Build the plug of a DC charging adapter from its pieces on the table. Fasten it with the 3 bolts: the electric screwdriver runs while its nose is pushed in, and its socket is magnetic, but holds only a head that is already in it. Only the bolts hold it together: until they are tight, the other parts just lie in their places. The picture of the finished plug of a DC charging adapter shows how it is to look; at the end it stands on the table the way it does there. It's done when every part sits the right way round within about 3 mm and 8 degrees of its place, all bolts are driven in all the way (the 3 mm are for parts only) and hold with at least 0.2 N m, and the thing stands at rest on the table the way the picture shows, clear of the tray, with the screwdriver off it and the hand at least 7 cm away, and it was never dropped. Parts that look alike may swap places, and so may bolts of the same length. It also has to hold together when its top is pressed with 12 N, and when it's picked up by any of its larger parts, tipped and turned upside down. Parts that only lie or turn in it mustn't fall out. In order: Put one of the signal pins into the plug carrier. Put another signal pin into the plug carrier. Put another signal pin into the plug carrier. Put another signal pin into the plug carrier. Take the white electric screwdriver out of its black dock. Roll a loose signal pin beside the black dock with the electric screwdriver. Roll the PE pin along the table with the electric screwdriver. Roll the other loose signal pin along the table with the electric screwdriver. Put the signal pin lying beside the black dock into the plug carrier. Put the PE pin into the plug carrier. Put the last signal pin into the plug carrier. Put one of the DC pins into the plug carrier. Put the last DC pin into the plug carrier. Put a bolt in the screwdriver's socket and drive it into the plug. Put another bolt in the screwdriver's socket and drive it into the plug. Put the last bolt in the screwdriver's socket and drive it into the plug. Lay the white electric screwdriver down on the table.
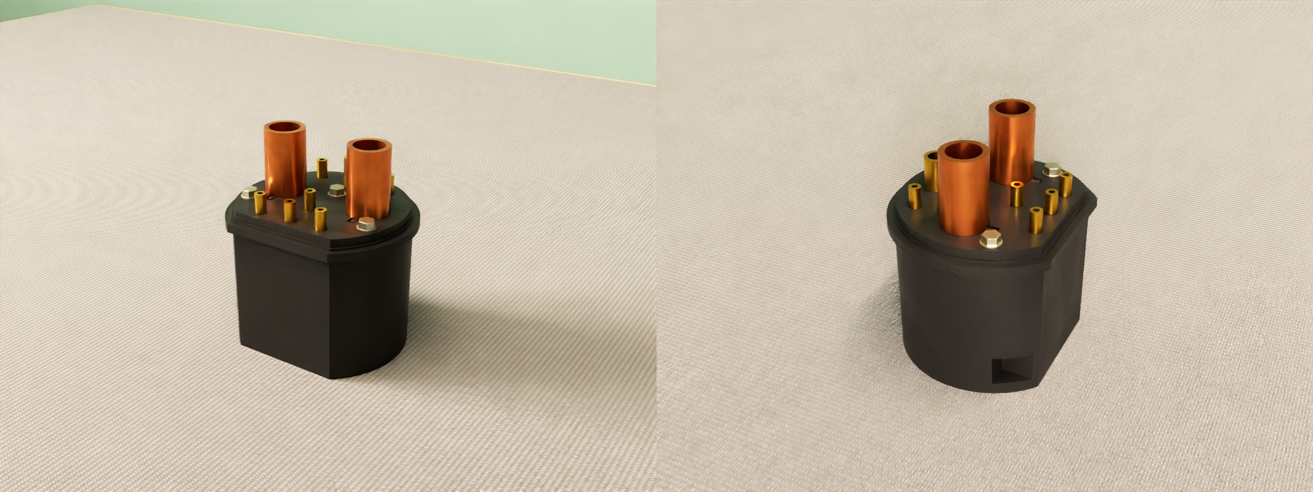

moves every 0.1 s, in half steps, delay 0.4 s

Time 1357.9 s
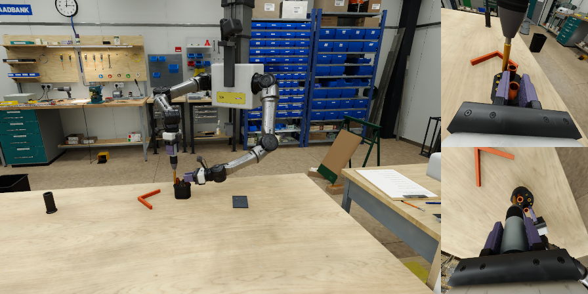C519 R436609555500600501538499593037e410546631 L448644559403517514514498599020e560608590

R500516500 L500500500
R501516502
R501518502
R501520502
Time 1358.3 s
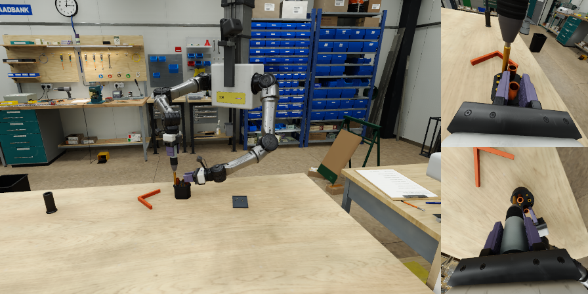C519 R436611555499600502538499593037e411548631 L448644559403518514514498599020e560608590

hold
R502522503
hold
hold
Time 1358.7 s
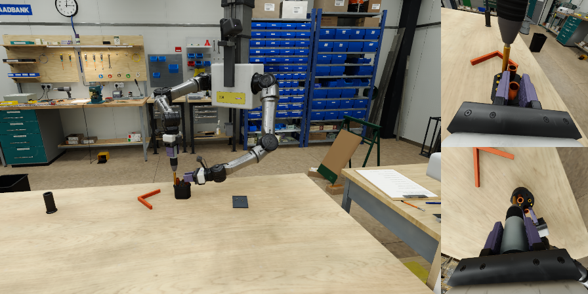C519 R436611554499600502538498593037e411548631 L448644559403518514514498599020e560608590

hold
R500522504
hold
R501524502
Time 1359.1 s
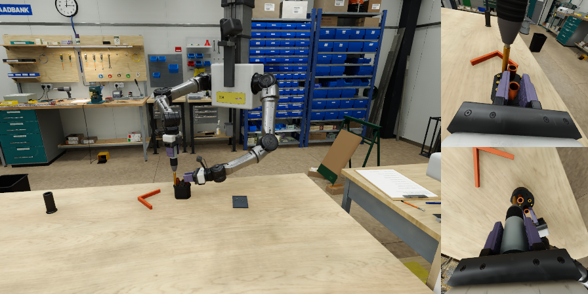C519 R436611554499600502538498593037e411548631 L448644559403518514514498599020e560608590

hold
R502522503
hold
hold
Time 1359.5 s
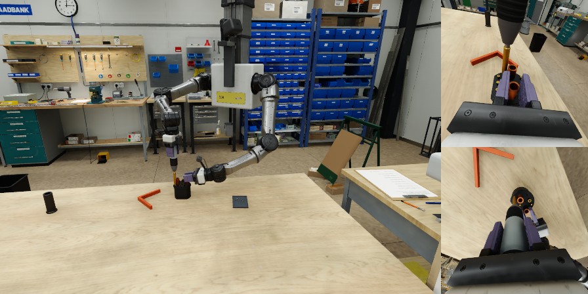C519 R436611554499600502538498593037e411548631 L448644559403518514514498599020e560608590

hold
R502522503
hold
R502522503
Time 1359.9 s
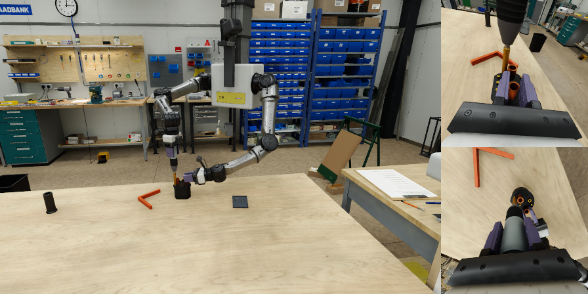C519 R436611554499600502538498593037e411548631 L448644559403518514514498599020e560608590

hold
R499524503
hold
R502524503
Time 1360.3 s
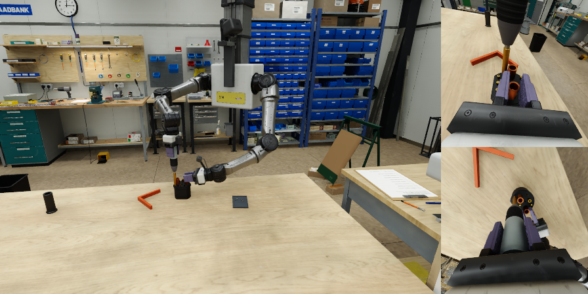C519 R436612554499600502538498593037e411548631 L448644559403518514514498599020e560608590

hold
hold
hold
hold
